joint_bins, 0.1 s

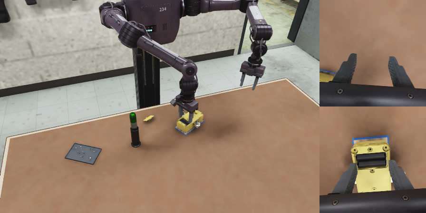R joints 96 -5 -126 71 -57 16 53, 501 39 836, 0 0 -100, -90 -44 0, 54. L joints 101 75 -108 97 -74 5 62, 469 400 930, 9 -11 -99, 77 64 0, 54. Torso joints 744. Base. Camera 1380 -375 1736, -72 23 -65, 31 95 -1

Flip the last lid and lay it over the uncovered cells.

132 139 131 144 128 122 142 132 128 128 128 128 128 128 128 125 129 128 128 128
